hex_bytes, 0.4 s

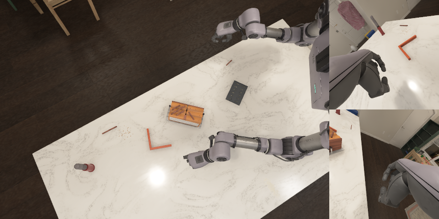R 306 1091 730, 0 100 0, -99 0 14, 7, tips 15 31 109, 22 63 110, 5 43 74, -11 40 66, -27 37 60. L 146 1209 95, -1 100 1, 97 0 24, 5, tips 15 -32 108, 22 -61 109, 5 -43 74, -11 -40 66, -27 -38 59. Base. Camera 1358, 0 96 29, 100 0 0

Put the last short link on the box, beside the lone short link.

800800800800800800EC9800800800800800800800800800800800800800800800800800800800800800F188008008008008008008008008008008008008008008007A299A793
